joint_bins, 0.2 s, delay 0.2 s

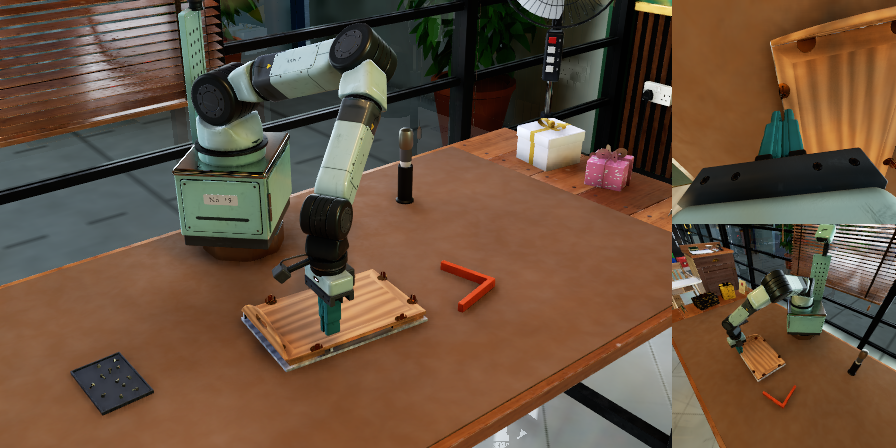R joints 21 67 -48 103 -110 -47 35, 280 -424 67, 0 0 -100, -63 78 0, 5. Camera 485 -1601 875, -14 88 -45, 99 15 -2

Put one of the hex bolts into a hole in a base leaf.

128 127 127 128 127 128 128 20
